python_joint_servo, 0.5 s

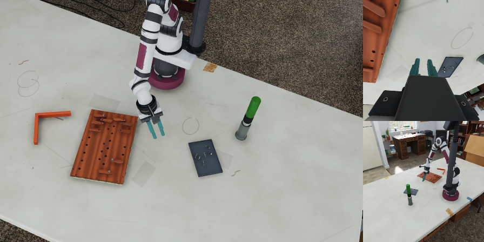R joints -5 31 123 33 35 99, 336 111 68, 2 34 -94, -65 72 25, 20. Camera 1062 356 1255, -56 -13 -82, -37 92 11
arm.servo_j([-0.085, 0.534, 2.140, 0.573, 0.615, 1.725])
arm.gripper.move(0.020)

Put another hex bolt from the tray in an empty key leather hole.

arm.servo_j([-0.181, 0.539, 2.318, 1.477, 0.526, 0.860])
